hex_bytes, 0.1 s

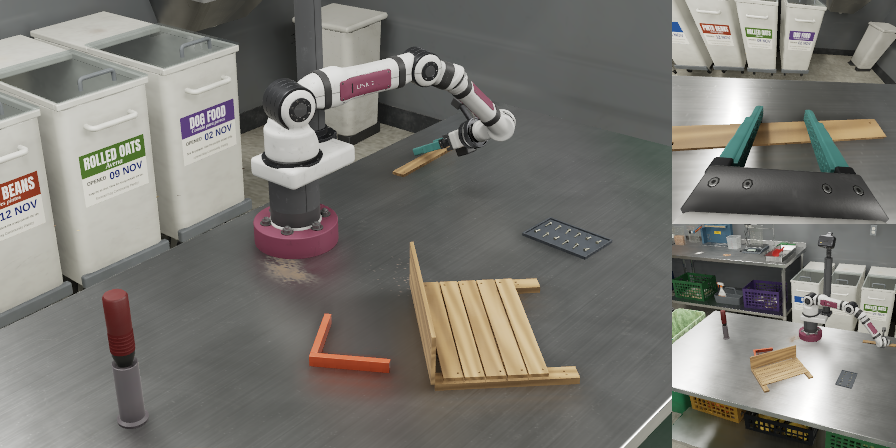R 196 936 2227, -60 47 65, 74 0 67, 60. Camera 952, -1 45 89, 100 3 0

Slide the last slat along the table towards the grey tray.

7A67FF7708047A28043EC
